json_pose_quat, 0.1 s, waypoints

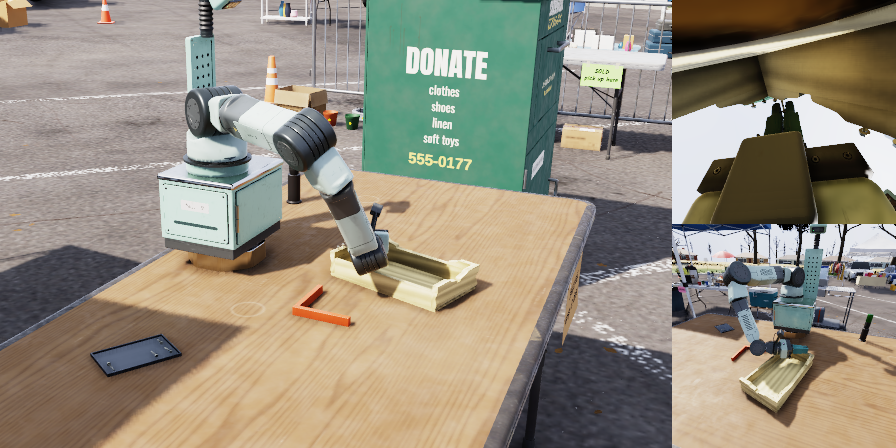R 335 124 83, -36 93 -10, -93 -36 0, 6. Camera 987 -1631 770, -37 87 -34, 92 39 2
{"arm": {"position": [0.335, 0.124, 0.083], "rotation": [0.378, -0.611, 0.419, 0.555], "gripper": 0.006}}

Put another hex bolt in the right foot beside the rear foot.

{"arm": {"position": [0.335, 0.124, 0.080], "rotation": [0.377, -0.613, 0.420, 0.553], "gripper": 0.000}}
